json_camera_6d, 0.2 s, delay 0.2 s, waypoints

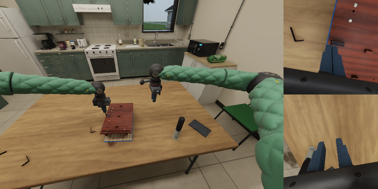R 84 32 704, -1 80 60, -16 -59 79, 22. L -285 126 763, 0 80 59, 100 -2 3, 0. Base. Camera 1488, 0 -80 -60
{"right": {"position": [0.084, 0.032, 0.704], "rotation": [-0.986, 0.092, -0.137, -0.165, -0.590, 0.790], "gripper": 0.022}, "left": {"position": [-0.285, 0.126, 0.763], "rotation": [-0.035, -0.594, 0.804, 0.999, -0.017, 0.031], "gripper": 0.000}, "base": [0.000, 0.000, 0.000]}

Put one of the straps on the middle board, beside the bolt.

{"right": {"position": [0.083, 0.032, 0.704], "rotation": [-0.986, 0.093, -0.137, -0.165, -0.590, 0.790], "gripper": 0.022}, "left": {"position": [-0.284, 0.128, 0.766], "rotation": [-0.035, -0.594, 0.804, 0.999, -0.017, 0.031], "gripper": 0.000}, "base": [0.000, 0.000, 0.000]}
